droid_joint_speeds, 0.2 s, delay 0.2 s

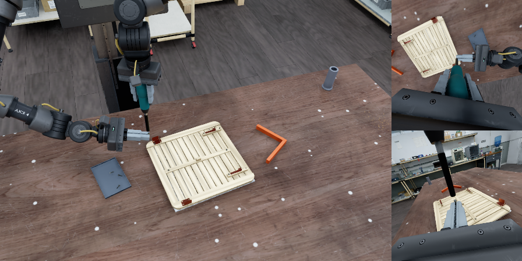R joints 46 33 -109 95 21 11 -133, 429 1 153, 26 95 -17, 97 -26 0, 2. L joints 106 1 -107 107 -69 10 -14, 433 10 328, -1 0 -100, -50 -87 0, 34. Torso joints 870. Base. Camera 1189 -86 1007, -63 22 -74, 32 95 1

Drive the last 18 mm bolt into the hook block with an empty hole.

[0.00, 0.00, 0.00, 0.00, 0.00, 0.00, 0.00, 0.97, -0.04, -0.01, -0.02, -0.01, 0.01, -0.04, -0.01, 1.00, 0.000, 0.000, 0.000, 0.00]
